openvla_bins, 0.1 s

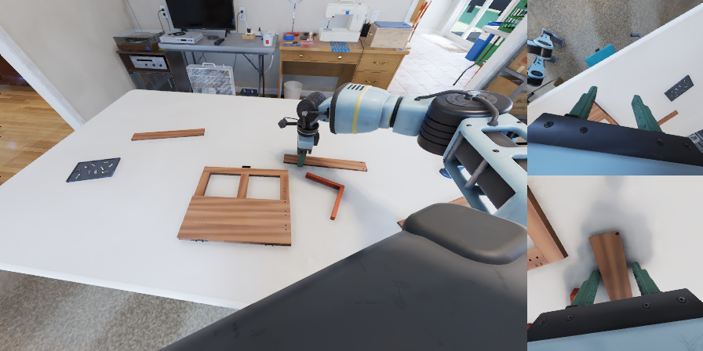R 143 -69 680, 0 64 77, 15 -76 63, 58. L -393 107 233, -7 48 87, -66 -68 32, 62. Base. Head -22 50. Camera 1252, 0 -64 -77

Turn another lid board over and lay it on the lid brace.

128 128 128 128 128 128 42 128 128 128 128 128 128 144 128 128 128 128 128
